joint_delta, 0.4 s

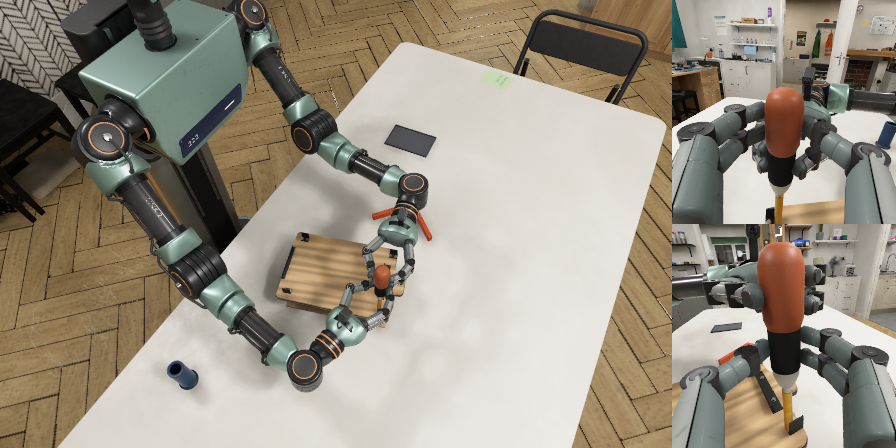R joints 42 13 44 99 -88 -4, 657 -137 199, 19 98 -2, 98 -19 1, 22, tips 0 -19 145, 12 20 146, -12 20 146. L joints 43 -14 50 79 -72 4, 658 -126 246, 16 -99 0, -99 -16 0, 27, tips 0 22 145, 12 -22 146, -12 -22 146. Torso joints 671. Base. Camera 829 -524 1088, -32 46 -83, 86 51 -5

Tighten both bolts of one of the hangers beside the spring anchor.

R496501511501500508485t500531483i500475489m500473488 L500500506496498507485t500467483i500527488m500526490 B500500500
